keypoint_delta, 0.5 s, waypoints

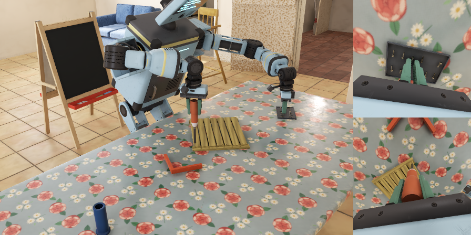R 52 623 1374, 1 100 1, -97 0 26, 34. L 549 789 1711, 2 100 0, 20 0 98, 8. Base. Camera 810, -2 43 90, 100 4 0

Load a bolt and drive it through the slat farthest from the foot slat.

R500504500467500509533500491 L500506501501500502499500494 B500500500
